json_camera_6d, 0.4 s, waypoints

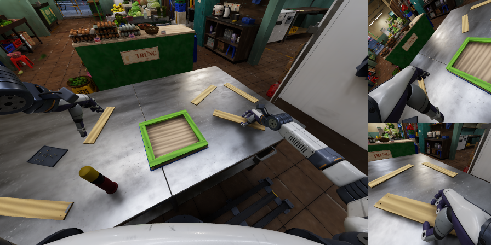R 356 -15 762, -54 35 76, 42 -67 61, 32, tips 15 15 111, 16 79 112, 6 45 63, -10 43 56, -22 42 51. L -330 -7 441, 0 67 74, 0 74 -67, 96, tips 15 12 123, 21 -106 124, 4 -106 125, -13 -107 122, -28 -104 102. Base. Head 0 48. Camera 589, 0 -67 -74
{"right": {"position": [0.356, -0.015, 0.762], "rotation": [-0.727, -0.653, -0.215, 0.422, -0.671, 0.609], "gripper": 0.032, "thumb": [0.015, 0.015, 0.111], "index": [0.016, 0.079, 0.112], "middle": [0.006, 0.045, 0.063], "ring": [-0.010, 0.043, 0.056], "little": [-0.022, 0.042, 0.051]}, "left": {"position": [-0.330, -0.007, 0.441], "rotation": [1.000, -0.001, 0.001, 0.002, 0.741, -0.671], "gripper": 0.096, "thumb": [0.015, 0.012, 0.123], "index": [0.021, -0.106, 0.124], "middle": [0.004, -0.106, 0.125], "ring": [-0.013, -0.107, 0.122], "little": [-0.028, -0.104, 0.102]}, "base": [0.000, 0.000, 0.000], "head": [0.001, 0.837]}

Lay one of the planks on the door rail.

{"right": {"position": [0.327, -0.026, 0.733], "rotation": [-0.742, -0.622, -0.249, 0.366, -0.687, 0.628], "gripper": 0.016, "thumb": [0.016, 0.027, 0.109], "index": [0.017, 0.067, 0.108], "middle": [0.006, 0.044, 0.063], "ring": [-0.011, 0.043, 0.056], "little": [-0.022, 0.042, 0.051]}, "left": {"position": [-0.330, -0.007, 0.441], "rotation": [1.000, 0.000, 0.001, 0.001, 0.741, -0.671], "gripper": 0.096, "thumb": [0.015, 0.012, 0.123], "index": [0.021, -0.106, 0.124], "middle": [0.004, -0.106, 0.125], "ring": [-0.013, -0.107, 0.122], "little": [-0.028, -0.104, 0.102]}, "base": [0.000, 0.000, 0.000], "head": [0.000, 0.837]}
